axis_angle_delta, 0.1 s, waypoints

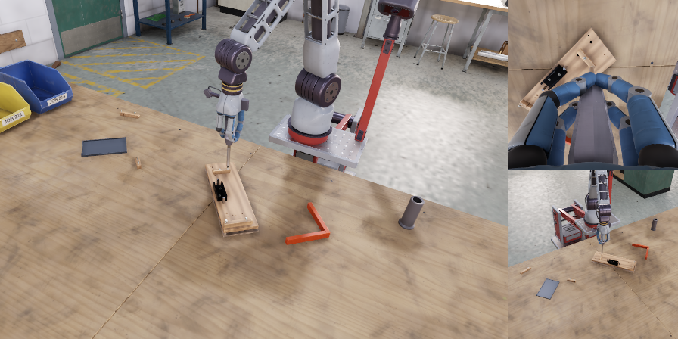R 689 -157 166, -2 1 -100, -100 0 2, 0, tips 21 -2 144, 18 7 145, -18 3 145, -18 -6 145. Base. Camera 1562 265 764, -75 -28 -59, -42 91 9

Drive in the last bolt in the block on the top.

position: 0.0 0.0 -0.1; rotation: -0.56 -0.80 0.24 0.1; thumb: -0.3 2.2 -1.5; index: 0.0 -3.5 -2.4; middle: 0.0 -3.4 -2.6; ring: 0.0 3.4 -2.4
base: 0.0 0.0 0.0
